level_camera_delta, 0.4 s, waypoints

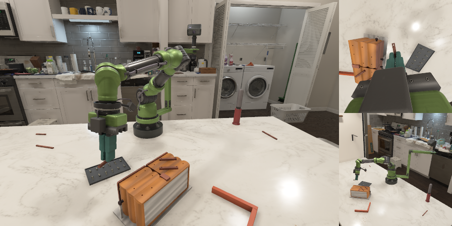R -173 266 399, -5 98 -17, -93 1 37, 7. Camera 417, 0 33 94, 100 0 0

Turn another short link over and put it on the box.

R577509463500459501494
